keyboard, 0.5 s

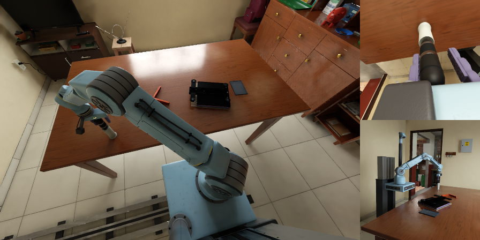R -428 592 361, 0 100 1, 97 0 24, 52. Base. Camera 751, 0 84 54, 100 0 0

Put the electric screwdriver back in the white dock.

> a4 r22 s1
